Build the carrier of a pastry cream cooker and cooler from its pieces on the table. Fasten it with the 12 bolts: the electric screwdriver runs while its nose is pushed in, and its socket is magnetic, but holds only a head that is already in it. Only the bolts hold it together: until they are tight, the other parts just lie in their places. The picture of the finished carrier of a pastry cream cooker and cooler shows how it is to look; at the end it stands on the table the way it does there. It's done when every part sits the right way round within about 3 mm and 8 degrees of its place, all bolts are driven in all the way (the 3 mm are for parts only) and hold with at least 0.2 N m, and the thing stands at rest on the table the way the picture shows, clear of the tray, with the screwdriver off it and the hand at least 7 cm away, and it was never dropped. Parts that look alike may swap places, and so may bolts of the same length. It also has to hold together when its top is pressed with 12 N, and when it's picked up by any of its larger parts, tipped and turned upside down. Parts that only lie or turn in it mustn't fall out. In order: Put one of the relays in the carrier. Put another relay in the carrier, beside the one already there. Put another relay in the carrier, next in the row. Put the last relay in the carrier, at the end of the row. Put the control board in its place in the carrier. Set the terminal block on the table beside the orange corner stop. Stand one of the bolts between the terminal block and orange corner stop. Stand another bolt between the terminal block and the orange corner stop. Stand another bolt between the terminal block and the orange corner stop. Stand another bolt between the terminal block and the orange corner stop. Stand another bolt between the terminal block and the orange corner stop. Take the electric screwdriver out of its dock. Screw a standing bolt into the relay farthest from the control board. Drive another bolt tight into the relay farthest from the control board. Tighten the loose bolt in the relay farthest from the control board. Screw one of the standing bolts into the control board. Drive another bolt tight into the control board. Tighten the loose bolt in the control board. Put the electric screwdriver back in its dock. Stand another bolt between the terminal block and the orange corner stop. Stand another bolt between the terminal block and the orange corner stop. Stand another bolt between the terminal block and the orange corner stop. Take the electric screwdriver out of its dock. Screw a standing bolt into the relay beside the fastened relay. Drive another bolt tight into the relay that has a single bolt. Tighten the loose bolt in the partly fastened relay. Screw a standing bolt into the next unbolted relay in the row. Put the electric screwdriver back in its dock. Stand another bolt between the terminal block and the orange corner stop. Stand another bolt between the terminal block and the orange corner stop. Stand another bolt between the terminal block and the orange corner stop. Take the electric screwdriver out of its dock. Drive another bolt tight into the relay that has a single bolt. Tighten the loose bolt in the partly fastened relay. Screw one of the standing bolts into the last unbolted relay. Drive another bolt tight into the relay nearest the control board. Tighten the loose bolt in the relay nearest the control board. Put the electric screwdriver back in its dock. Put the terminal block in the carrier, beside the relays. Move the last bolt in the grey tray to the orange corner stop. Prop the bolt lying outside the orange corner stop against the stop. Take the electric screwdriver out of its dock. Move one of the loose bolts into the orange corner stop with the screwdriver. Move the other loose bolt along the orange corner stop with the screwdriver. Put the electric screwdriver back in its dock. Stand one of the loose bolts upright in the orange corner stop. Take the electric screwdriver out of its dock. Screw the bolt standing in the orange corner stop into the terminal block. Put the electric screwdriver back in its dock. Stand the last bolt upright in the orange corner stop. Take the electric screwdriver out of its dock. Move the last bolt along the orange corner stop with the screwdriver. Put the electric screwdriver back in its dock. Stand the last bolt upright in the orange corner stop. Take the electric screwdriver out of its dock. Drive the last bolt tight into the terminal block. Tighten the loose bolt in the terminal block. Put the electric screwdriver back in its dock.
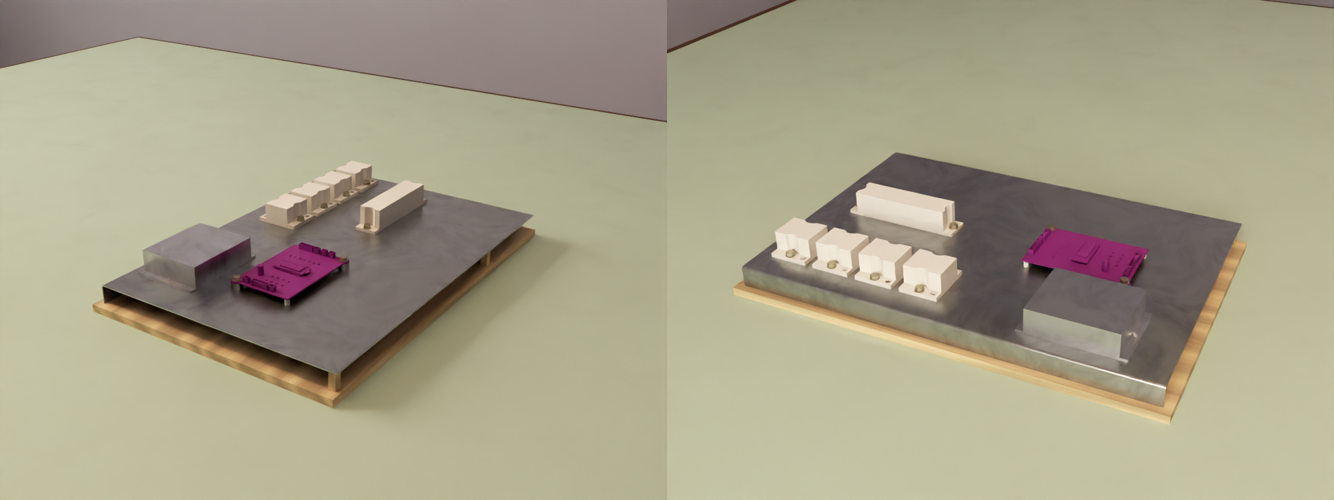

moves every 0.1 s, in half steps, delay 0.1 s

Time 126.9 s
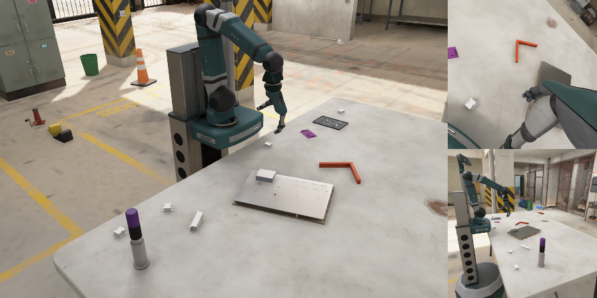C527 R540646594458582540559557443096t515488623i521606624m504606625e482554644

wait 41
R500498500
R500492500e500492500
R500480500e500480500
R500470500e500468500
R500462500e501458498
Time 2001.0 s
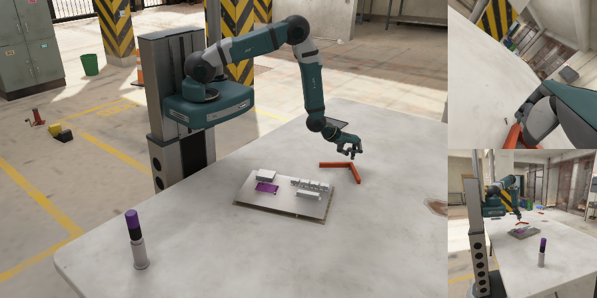C527 R623687584525597501597475504000t521544580i517548624m506544574e559559577

R502520499
R500518500
R500514500
R500510500
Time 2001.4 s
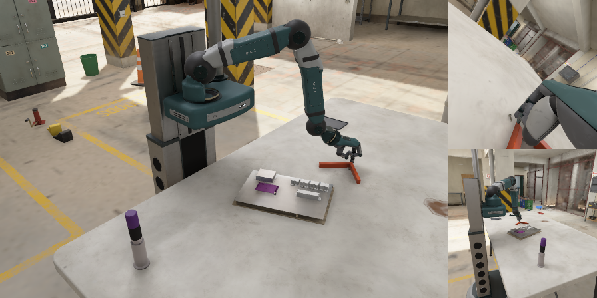C527 R624691584525597501597475504000t521544580i517548624m506544574e560562577

R498508501
hold
R498502504
R498502504500498500500
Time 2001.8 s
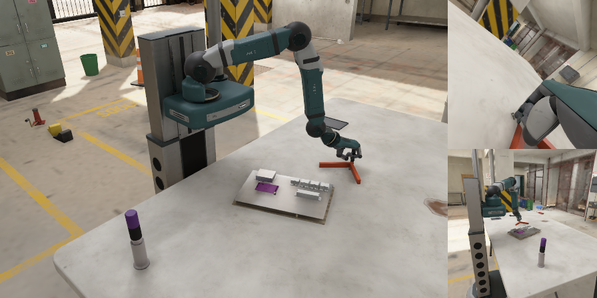C527 R623692584525597501597475504000t521544580i517548624m506544574e560563577

R500500506
R501498507
R501500507
R501500507500498500500
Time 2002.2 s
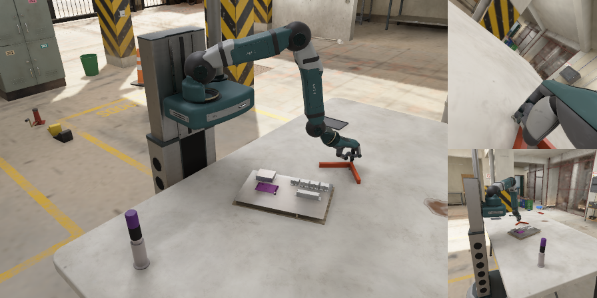C527 R624692585525597501597475505000t521544580i517548624m506544574e560563578

R501500507
R501498507
R498498507500498500500
R498500507
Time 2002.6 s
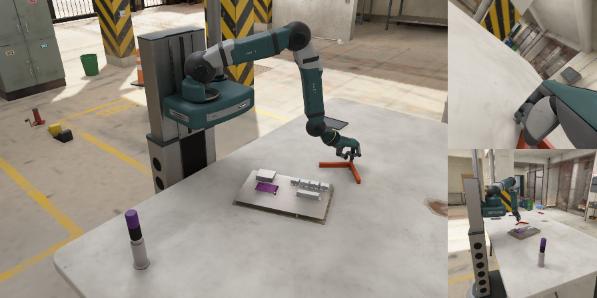C527 R624692587525597502597475506000t521544580i517548624m506544574e560563579

R498498507
R500494506
R500486503
R498478501
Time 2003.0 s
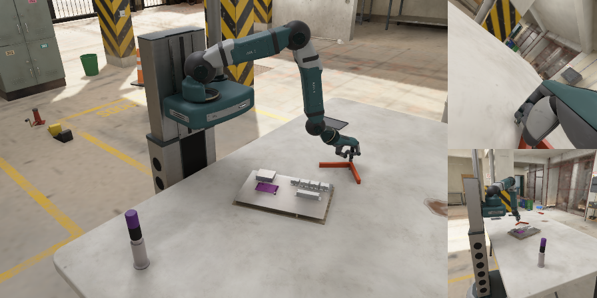C527 R623691588525597502596475507000t521544580i517548624m506544574e560563580

R498470501
R500466503
R500478503500500500500
R501490502
